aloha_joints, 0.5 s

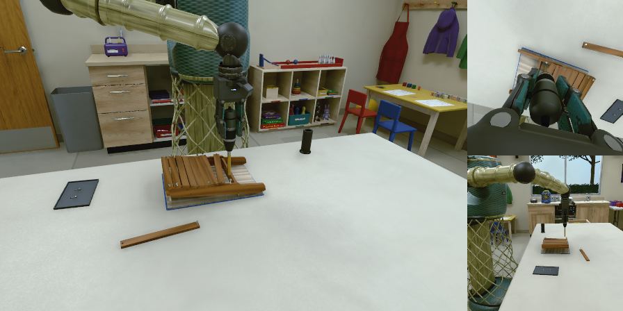R joints 92 23 77 99 90 77 -119, 712 56 227, 0 0 -100, 25 -97 0, 35. Torso joints 774. Base. Camera 1463 4 517, -89 8 -45, 8 100 2
[1.598, 0.395, 1.335, 1.724, 1.565, 1.351, -2.069, 0.31, 0.774, 0.000, 0.000, 0.000]

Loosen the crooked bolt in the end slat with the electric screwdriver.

[1.600, 0.380, 1.337, 1.686, 1.568, 1.352, -2.048, 0.23, 0.765, 0.000, 0.000, 0.000]
